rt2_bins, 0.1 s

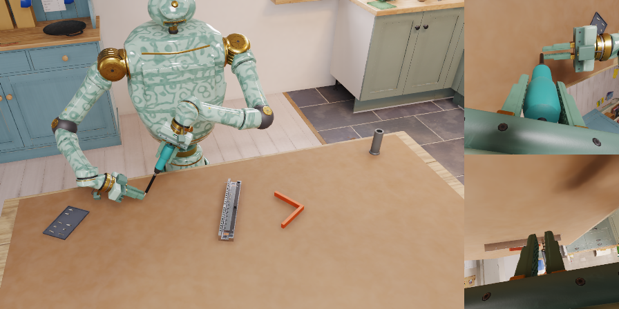R 366 -220 66, 0 79 -61, -100 0 -1, 11. L 364 -112 221, 0 -50 -87, -35 -81 47, 37. Base. Camera 1577 -175 1108, -78 20 -60, 26 97 -1

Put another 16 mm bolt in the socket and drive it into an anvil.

0 127 119 130 124 118 137 230 132 139 132 134 128 128 192 128 128 128
